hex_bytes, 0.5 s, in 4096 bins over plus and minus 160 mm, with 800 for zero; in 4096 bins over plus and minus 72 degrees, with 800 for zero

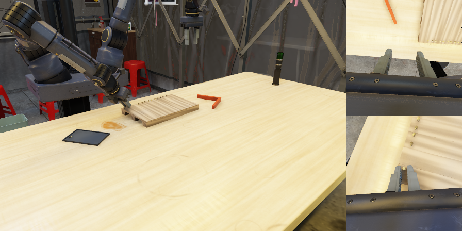R -218 431 1127, 31 78 55, 87 -1 -49, 11. L 90 176 1332, 0 100 0, -77 0 -63, 48. Base. Camera 477, 0 40 92, 100 0 0

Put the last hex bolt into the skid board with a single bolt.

7BD7F265572E74E92BE64800800800800800800911800800800
